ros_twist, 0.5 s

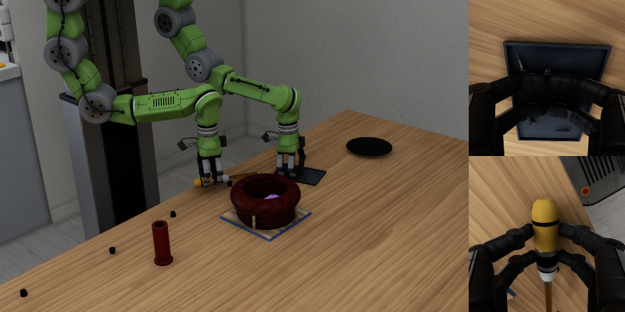R 338 31 39, 0 -1 -100, -86 51 0, 22, tips 19 -20 145, 18 18 145, -18 19 145, -18 -19 145. L 463 265 0, 7 3 -100, -29 96 1, 0, tips 18 8 128, 18 -7 128, -18 -7 129, -18 6 129. Base. Camera 1526 -1045 883, -64 64 -43, 72 69 -4

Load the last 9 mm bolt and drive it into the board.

right_twist: {linear: {x: 0.000, y: 0.000, z: 0.000}, angular: {x: 0.00, y: 0.00, z: 0.00}}
right_gripper: {position: 0.007}
right_thumb: {thumb_x: 0.000, thumb_y: 0.000, thumb_z: 0.000}
right_index: {index_x: 0.000, index_y: 0.000, index_z: 0.000}
right_middle: {middle_x: 0.000, middle_y: 0.000, middle_z: 0.000}
right_ring: {ring_x: 0.000, ring_y: 0.000, ring_z: 0.000}
left_twist: {linear: {x: -0.001, y: 0.000, z: 0.000}, angular: {x: -0.01, y: -0.01, z: 0.01}}
left_gripper: {position: 0.000}
left_thumb: {thumb_x: 0.000, thumb_y: 0.000, thumb_z: 0.000}
left_index: {index_x: 0.000, index_y: 0.000, index_z: 0.000}
left_middle: {middle_x: 0.000, middle_y: 0.000, middle_z: 0.000}
left_ring: {ring_x: 0.000, ring_y: -0.002, ring_z: 0.000}
cmd_vel: {linear: {x: 0.000, y: 0.000}, angular: {z: 0.000}}
